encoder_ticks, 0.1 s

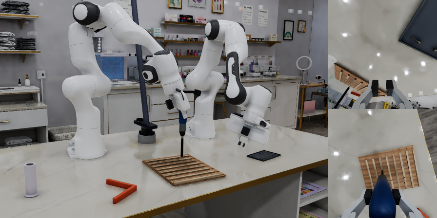R joints 19 -11 19 151 34 26 -61, 426 -70 236, 11 33 -94, 94 -33 -1, 34. L joints -1 17 13 141 35 30 -80, 496 233 77, -13 -33 -93, 85 44 -27, 14. Camera 1574 -923 509, -82 54 -17, 55 84 1
2269,1923,2267,3767,2434,2340,1352,34,2040,2237,2199,3658,2449,2393,1134,14

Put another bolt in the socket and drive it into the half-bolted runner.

2267,1921,2268,3766,2430,2345,1360,0,2028,2230,2193,3684,2353,2347,971,14
